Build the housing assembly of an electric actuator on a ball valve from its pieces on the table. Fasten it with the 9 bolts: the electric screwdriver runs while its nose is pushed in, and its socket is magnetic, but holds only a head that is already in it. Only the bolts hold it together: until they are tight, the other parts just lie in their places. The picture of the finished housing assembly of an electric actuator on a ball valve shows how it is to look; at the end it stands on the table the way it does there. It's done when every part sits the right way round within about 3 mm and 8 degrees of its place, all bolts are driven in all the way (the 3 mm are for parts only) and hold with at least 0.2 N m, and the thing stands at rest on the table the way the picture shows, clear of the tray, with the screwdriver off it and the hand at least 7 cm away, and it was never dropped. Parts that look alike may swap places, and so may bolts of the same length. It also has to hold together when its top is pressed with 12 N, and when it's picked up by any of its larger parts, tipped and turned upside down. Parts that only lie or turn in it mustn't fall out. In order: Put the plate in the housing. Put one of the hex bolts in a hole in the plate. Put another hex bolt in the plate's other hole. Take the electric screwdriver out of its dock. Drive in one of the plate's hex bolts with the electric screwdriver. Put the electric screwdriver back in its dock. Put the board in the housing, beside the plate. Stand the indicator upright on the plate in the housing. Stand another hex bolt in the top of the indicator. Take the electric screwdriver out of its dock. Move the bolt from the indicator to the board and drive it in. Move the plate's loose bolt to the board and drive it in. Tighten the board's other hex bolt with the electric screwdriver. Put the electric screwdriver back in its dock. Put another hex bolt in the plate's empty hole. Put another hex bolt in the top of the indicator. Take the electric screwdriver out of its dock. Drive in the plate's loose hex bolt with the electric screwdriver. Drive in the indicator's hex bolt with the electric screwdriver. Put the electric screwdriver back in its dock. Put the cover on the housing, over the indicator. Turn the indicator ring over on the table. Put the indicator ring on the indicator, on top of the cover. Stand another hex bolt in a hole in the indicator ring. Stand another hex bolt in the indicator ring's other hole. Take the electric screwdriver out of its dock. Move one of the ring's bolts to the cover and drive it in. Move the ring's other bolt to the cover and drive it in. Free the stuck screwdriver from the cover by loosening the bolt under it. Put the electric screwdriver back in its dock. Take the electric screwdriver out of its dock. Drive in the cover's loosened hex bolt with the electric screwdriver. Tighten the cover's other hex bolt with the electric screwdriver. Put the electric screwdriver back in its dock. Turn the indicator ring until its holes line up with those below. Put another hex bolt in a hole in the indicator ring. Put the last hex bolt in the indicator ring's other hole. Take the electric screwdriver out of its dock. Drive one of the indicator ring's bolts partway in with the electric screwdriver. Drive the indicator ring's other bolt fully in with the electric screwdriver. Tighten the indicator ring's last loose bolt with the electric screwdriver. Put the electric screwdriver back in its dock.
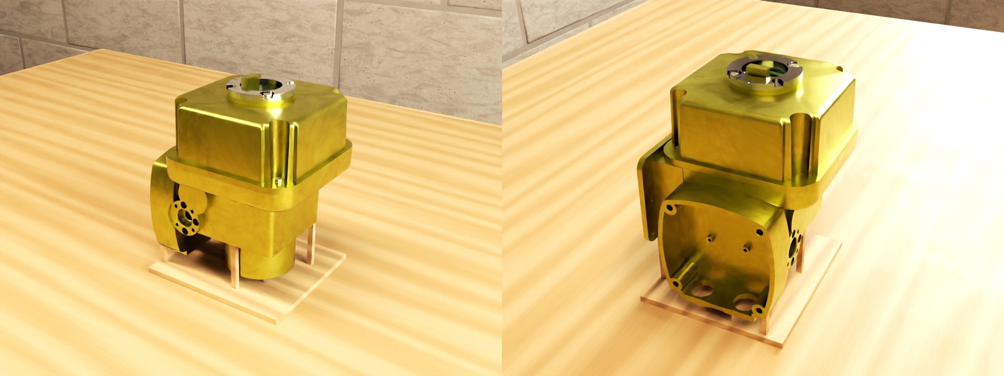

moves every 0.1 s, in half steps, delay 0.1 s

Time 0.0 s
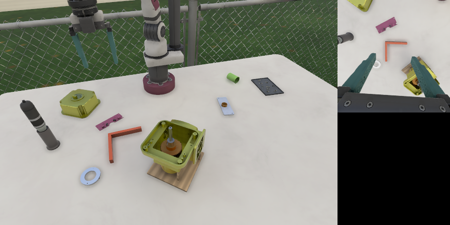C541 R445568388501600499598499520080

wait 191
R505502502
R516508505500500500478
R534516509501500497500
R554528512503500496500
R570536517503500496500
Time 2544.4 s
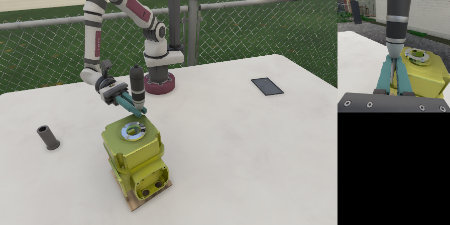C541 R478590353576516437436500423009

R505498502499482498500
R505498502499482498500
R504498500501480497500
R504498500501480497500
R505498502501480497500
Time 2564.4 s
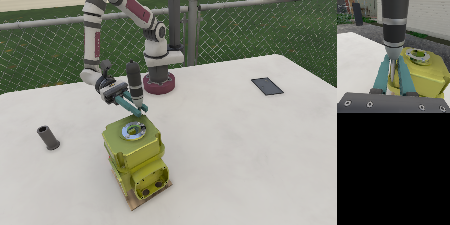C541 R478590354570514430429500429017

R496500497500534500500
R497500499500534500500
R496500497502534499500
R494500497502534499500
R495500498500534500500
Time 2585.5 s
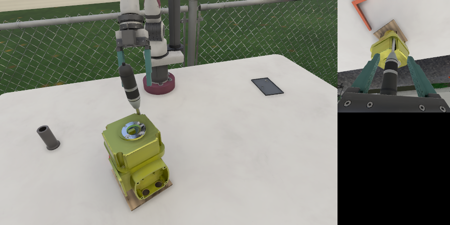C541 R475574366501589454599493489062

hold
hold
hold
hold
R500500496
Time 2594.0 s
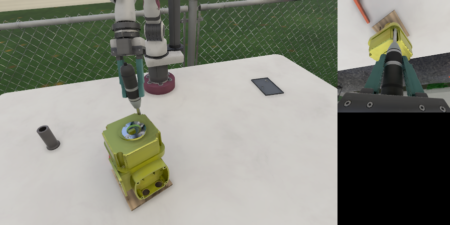C541 R473576355502589455599492489035

R498500501
R497500499503500496500
R496500497
R498500496505500497500
R498500496
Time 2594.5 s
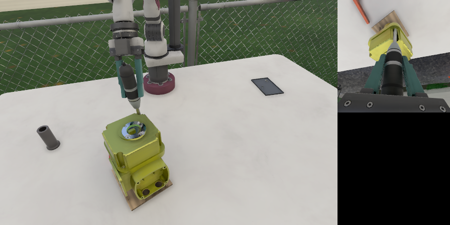C541 R473576355503590456599491489035

hold
hold
hold
hold
hold
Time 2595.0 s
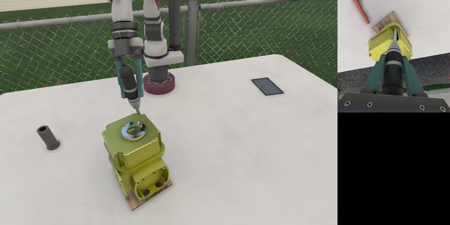C541 R473576355504590457599491490035

hold
R499502498
R499500498
hold
hold
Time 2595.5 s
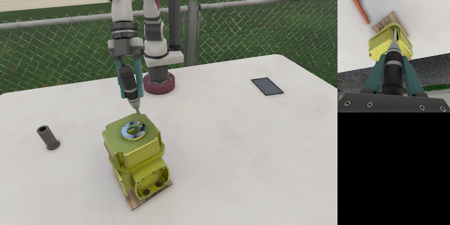C541 R473576355503590457599491489035

hold
R497502499502500499500
R497502499504502498500
R498502496506500499500
R498502496507500501500
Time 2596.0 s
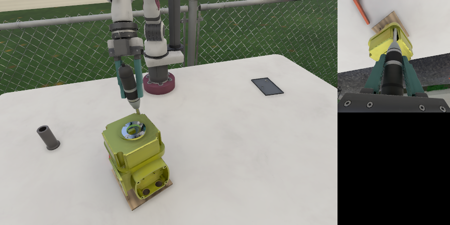C541 R473576354504590457599491489035

R498502496
R499500498504500500500
hold
hold
hold
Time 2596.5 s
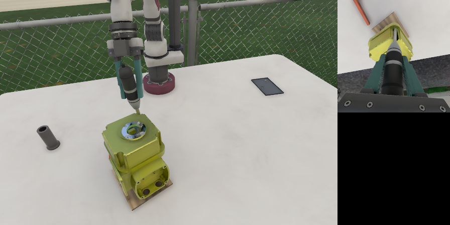C541 R473576354503591460599492489035

hold
R499502498
hold
hold
hold
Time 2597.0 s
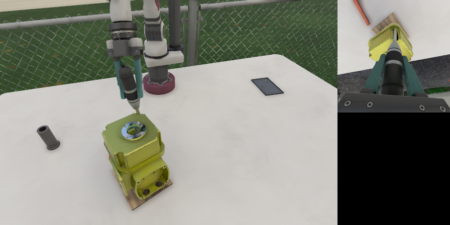C541 R473576354503592460599492489035

hold
hold
R499502498503500501500
hold
R501502497504498503500
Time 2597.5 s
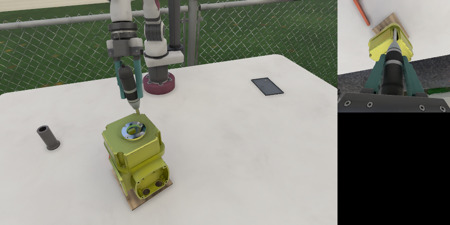C541 R473576354503592461599492489035

R501500497505500504500
R501500497505500504500
hold
R499502498
R499500498
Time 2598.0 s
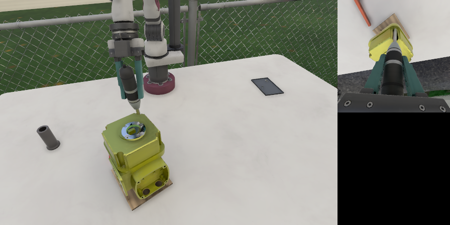C541 R473576354502593462599493489035

R499502498
R499500498
hold
hold
hold
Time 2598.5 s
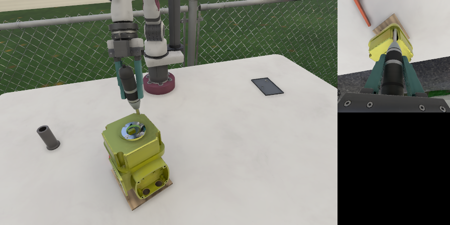C541 R473576354502593463599493489035

hold
hold
hold
R501500497502500504500
R503502496503500505500
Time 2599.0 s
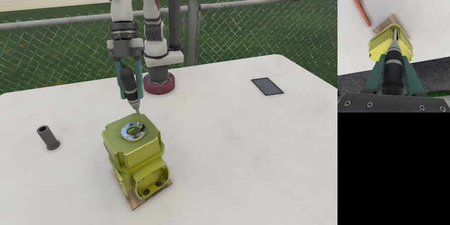C541 R473576354502593463599494489035

R503502496503500505500
R503502496504498507500
hold
hold
hold
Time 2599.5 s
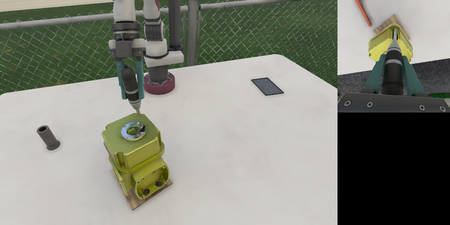C541 R473576353501593464599495489035

hold
hold
hold
hold
hold
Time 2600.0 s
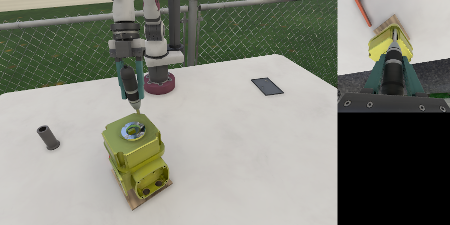C541 R474576353501593464599495489035

hold
hold
hold
hold
hold
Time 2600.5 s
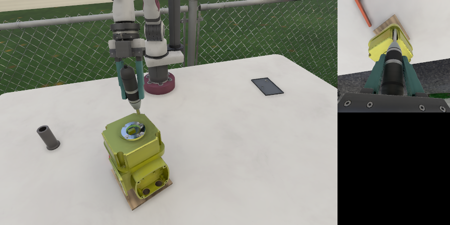C541 R474576353501593465599495489035

hold
hold
hold
R501500497500500504500
hold
